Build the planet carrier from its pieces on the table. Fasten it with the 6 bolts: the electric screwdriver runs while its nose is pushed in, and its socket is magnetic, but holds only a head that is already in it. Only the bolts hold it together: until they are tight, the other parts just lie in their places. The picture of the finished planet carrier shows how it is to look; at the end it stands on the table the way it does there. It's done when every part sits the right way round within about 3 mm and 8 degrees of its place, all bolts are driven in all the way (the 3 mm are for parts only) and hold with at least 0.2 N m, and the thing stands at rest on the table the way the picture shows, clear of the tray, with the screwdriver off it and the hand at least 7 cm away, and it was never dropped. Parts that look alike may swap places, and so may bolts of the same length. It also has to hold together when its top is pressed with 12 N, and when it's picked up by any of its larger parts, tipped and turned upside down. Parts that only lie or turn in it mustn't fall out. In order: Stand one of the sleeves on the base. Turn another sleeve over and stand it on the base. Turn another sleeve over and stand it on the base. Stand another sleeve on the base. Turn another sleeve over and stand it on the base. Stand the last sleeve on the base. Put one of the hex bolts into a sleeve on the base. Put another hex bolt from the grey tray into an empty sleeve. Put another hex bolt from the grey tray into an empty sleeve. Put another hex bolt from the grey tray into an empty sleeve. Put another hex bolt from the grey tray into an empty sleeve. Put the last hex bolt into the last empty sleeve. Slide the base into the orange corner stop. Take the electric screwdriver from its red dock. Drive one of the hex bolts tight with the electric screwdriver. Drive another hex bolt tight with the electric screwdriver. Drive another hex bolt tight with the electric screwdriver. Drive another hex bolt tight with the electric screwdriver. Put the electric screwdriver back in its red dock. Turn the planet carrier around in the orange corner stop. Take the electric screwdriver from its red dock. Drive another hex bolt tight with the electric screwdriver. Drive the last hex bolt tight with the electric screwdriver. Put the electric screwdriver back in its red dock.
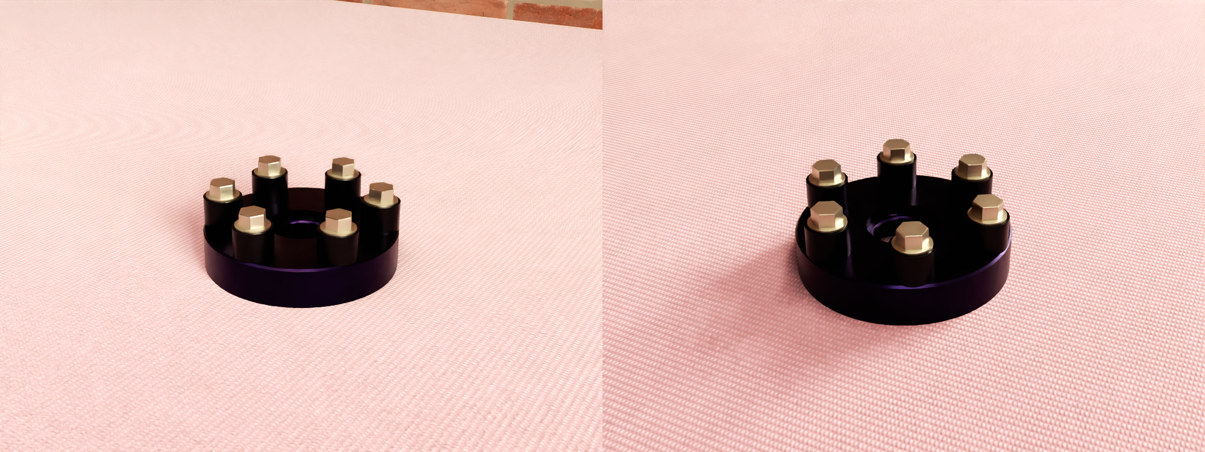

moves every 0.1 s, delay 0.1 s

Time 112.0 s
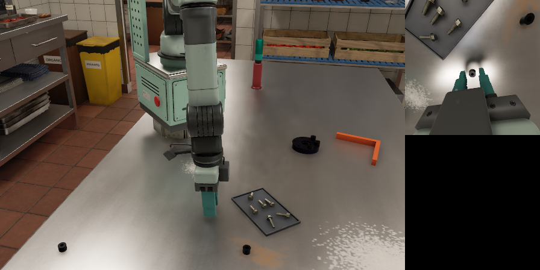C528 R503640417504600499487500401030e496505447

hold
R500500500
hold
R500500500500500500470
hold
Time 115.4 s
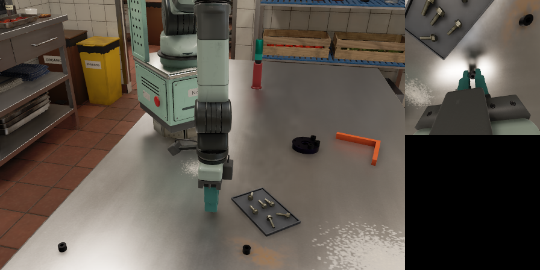C528 R504636417500600499486499401015e501502450

R511487513
R521495523
R529498531
R535498537
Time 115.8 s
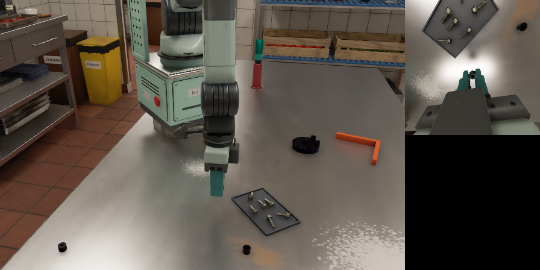C528 R509629422500600499487499401015e505496455

R536497539
R538497541
R538497540501500500500
R537497539
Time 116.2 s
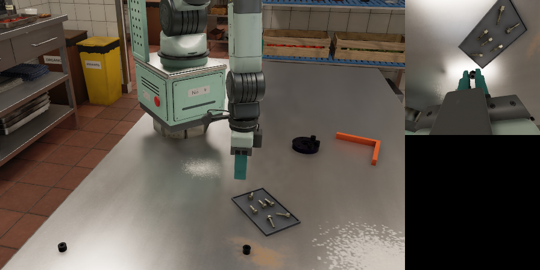C528 R524628439500600499487499401015e517492463

R537497540
R537497540
R537497540
R537497542
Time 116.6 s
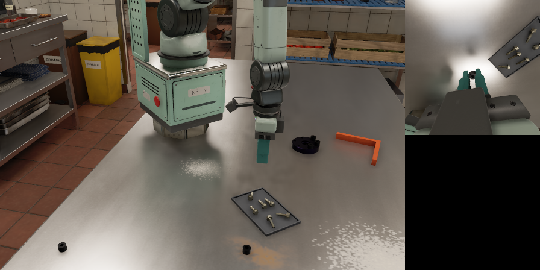C528 R540627455500600500486500401015e530489474

R538497542
R538497542
R538497541
R536498540
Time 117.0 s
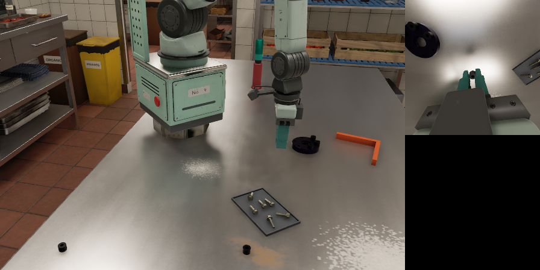C528 R557625475500600500486500401015e544488494

R533499537
R527505530
R520512522
R511517512
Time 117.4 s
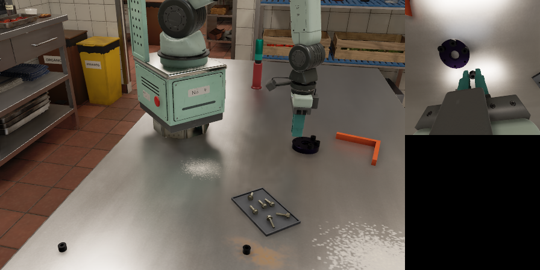C528 R569626489500600500487500401015e551489504

R505520505
R502516501
R500509499
R500504499
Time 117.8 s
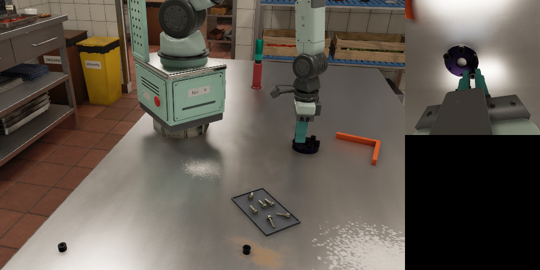C528 R572634492500600500487500401015e556496504

hold
hold
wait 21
R500502500
R500504500
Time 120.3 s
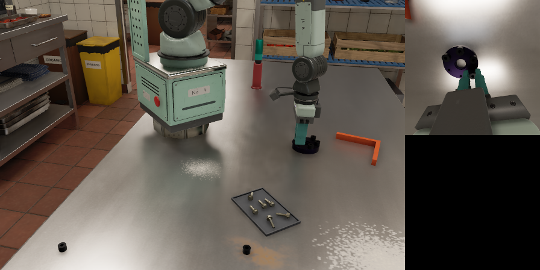C528 R572634492500600500487500401015e556497503

R500505500
R500504500
R501504500
R501503500
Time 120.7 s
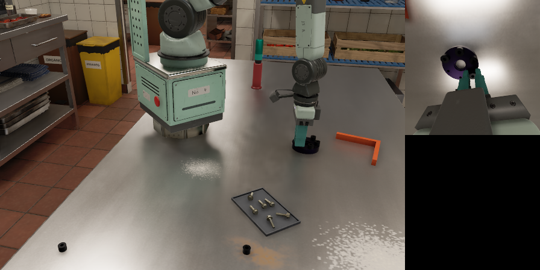C528 R572636492500600500487500401015e557498503

R500502500
R500500500
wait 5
R500500500500500500514
R500500500500500500509
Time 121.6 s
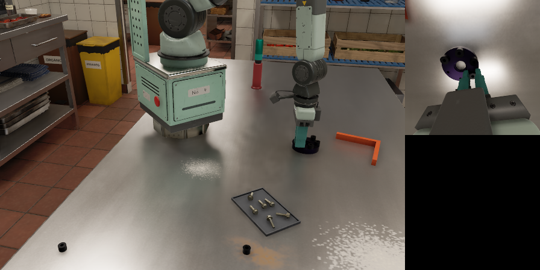C528 R572637492500600500487500401015e557499503

hold
hold
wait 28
R500499500
R499494500
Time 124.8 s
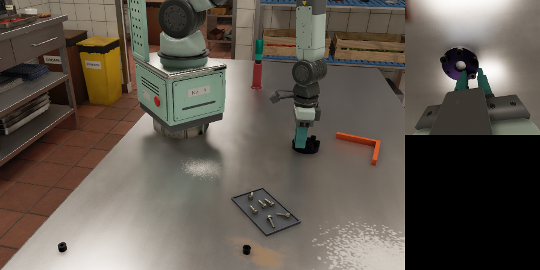C528 R572637492500600500487500401024e557498503

R499486500
R500477499
R500472498
R496479491500499499500
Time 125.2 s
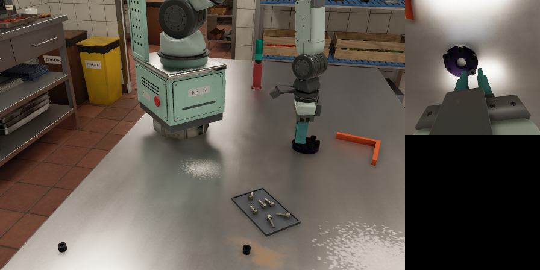C528 R572631492500600500487500401024e554494505

R491491483500499499506
R485498471499500498500
R481499461499499497500
R478500456500499497500
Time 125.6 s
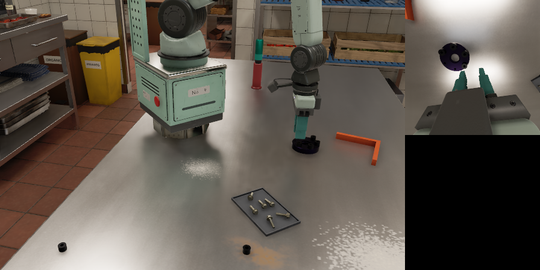C528 R568625482503600499487499401030e546489496

R476499452500499497500
R475499451500499497500
R476499451499499496500
R477500451499499496500
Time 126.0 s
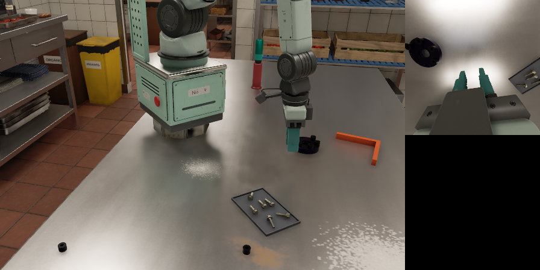C528 R558625462507600499489500401030e533489478

R478500451500499497500
R476500450500499497500
R476500451499499496500
R475500449499499496500
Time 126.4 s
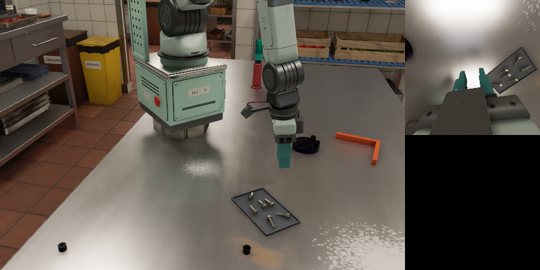C528 R549625444512599499491500400030e523491467

R476500450500499496500
R476500451500499496500
R475500450499499497500
R476500451499499497500e474516482
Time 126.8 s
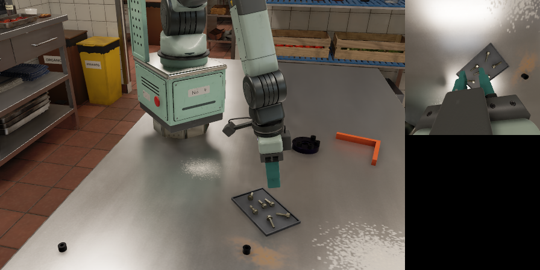C528 R539625423517598499492500400030e507496456

R476500450499499496500
R476500451500499496500
R476500452500499497500
R480503459499499497500
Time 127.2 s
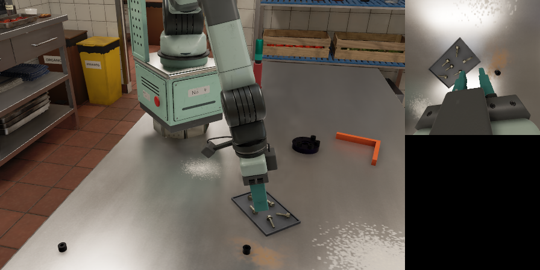C528 R528625400523597499494500400030e493506447

R483508466499500497500
R490516478
R495519488500500499500
R498517495
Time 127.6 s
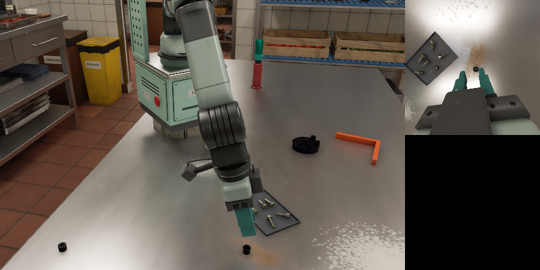C528 R522628388526597499495500400030e489513443

R499510499
R501504500
hold
R500500500
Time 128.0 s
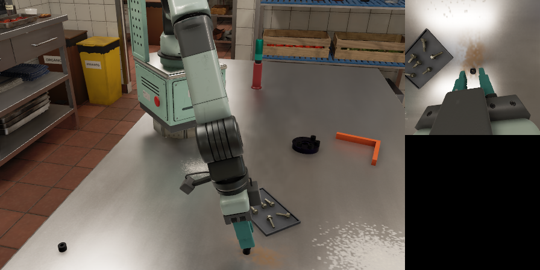C528 R521633386526597499495500400030e488518441

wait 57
R500500500500499500500
R500500500500496500500
R500500500500492499500
R499501500500488499500
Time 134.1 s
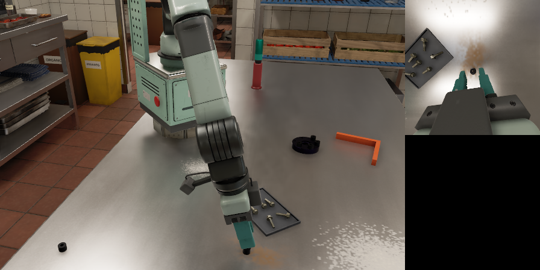C528 R521633386526597499497500400030e488518441

R499500500500484499500
R501500500500482498500
R500500500500481498500
R500500500500481498500
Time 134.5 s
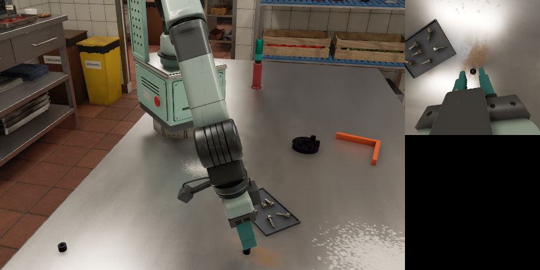C528 R521633387528596506522500402030e485523440

R500500499501481499500
R500501500501483499500
R500500500500486499500
R500500500500490499500
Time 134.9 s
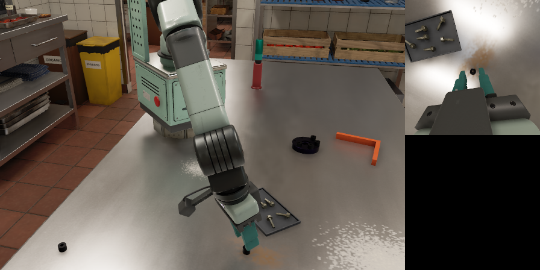C528 R521633387527595514546500411030e484527439

R500500500500494499500
hold
R500500500
hold
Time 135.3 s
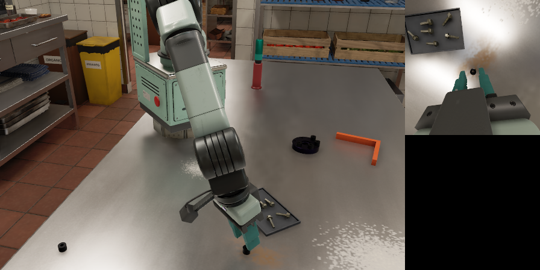C528 R521633386527595516553499415030e484528439

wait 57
R500500500500499500500
R500500500500497500500
R500500500500492500500
R500500500500488500500
R500501500500485500500
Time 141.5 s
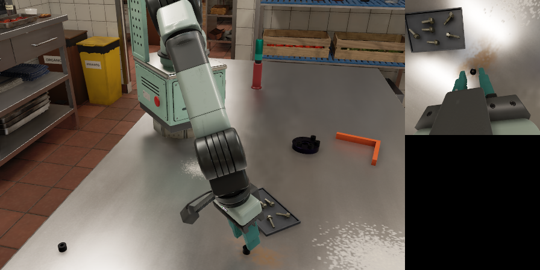C528 R521633386526595517557499418030e484529438

R500500500500482500500
R501500500500481500500
R501500500500480500500
R500500500500480501500
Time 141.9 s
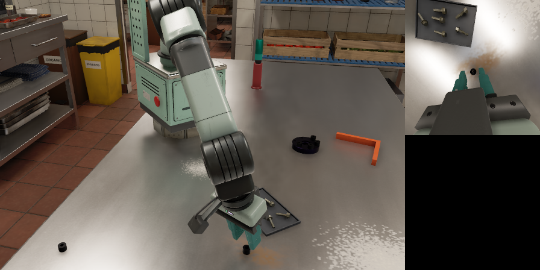C528 R521633386520595524578499437030e487534438

R500500500500481501500
R500500500500481500500
R500501500500482500500
R500500500500484500500
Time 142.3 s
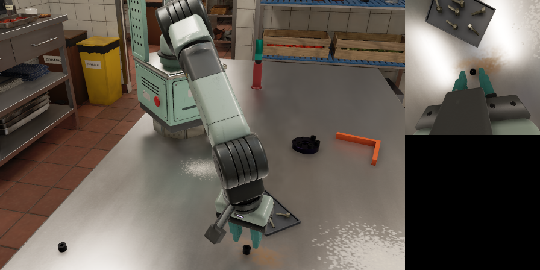C528 R521633387512595528592500462030e491539437

R500499500500487500500
R500500500500492500500
R500501500500496500500
hold
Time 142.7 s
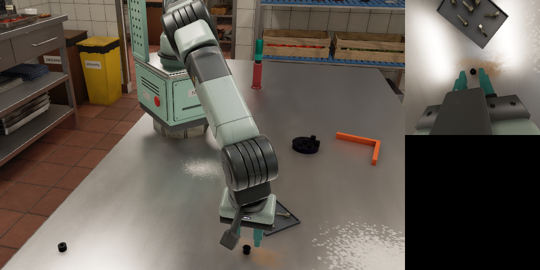C528 R521633386507595530597500477030e493540437

R500500500
hold
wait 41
R500501500501503500500
R500502500503509499500
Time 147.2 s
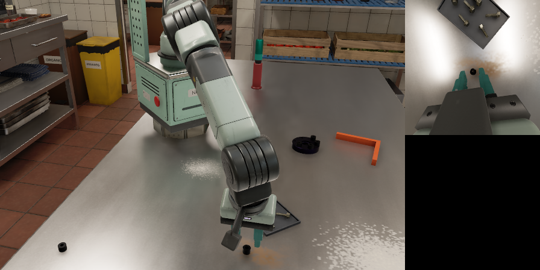C528 R521633386507595530597500477030e493540437

R500503500505513498500
R501503500506515498500
R501504501506515498500
R500504500505516497500
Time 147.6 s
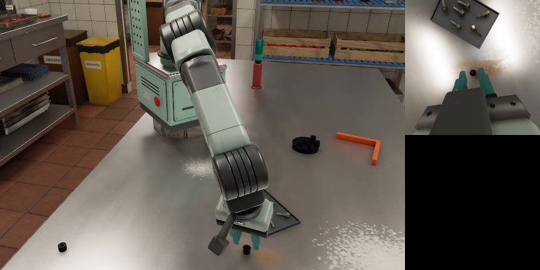C528 R522634386516593534591500459030e491545437

R500504500505515497500
R500504500505515497500
R501504501505515497500
R500504500504516496500
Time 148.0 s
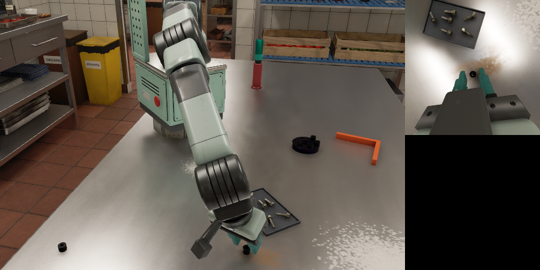C528 R522636387527589536580500440030e488549437

R500504500504516496500
R500504500504515496500
R500504500504515496500
R500504500503515495500
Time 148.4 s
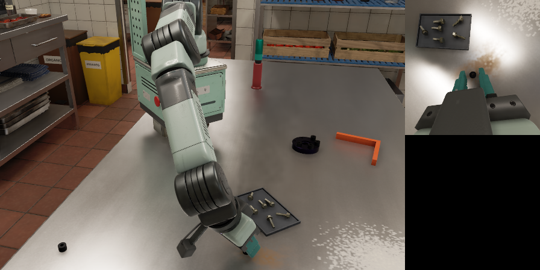C528 R522638387542584534562500422030e481549437

R500503500502513496500
R500503500
R500503501
R500503501
